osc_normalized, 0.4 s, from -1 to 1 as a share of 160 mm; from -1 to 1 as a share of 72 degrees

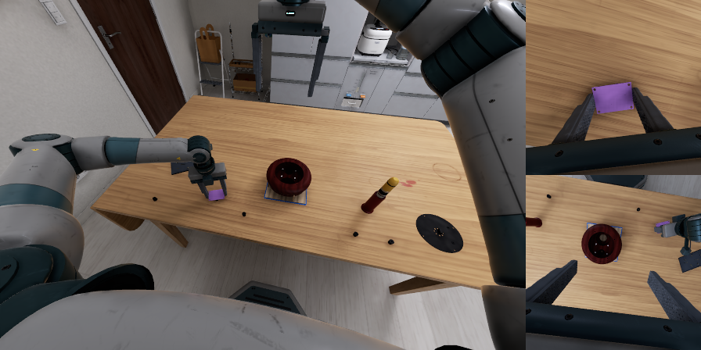R 606 57 1204, 0 0 -100, 0 100 0, 128. L 494 298 780, 0 -1 -100, 37 -93 1, 66. Base. Camera 131 18 1423, 61 13 -78, 20 -98 0

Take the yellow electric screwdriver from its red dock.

[-0.041, -0.091, -0.051, -0.001, 0.001, -0.014, -0.79, 0.003, -0.007, 0.067, -0.001, 0.001, -0.014, 0.07, 0.000, 0.000, 0.000]
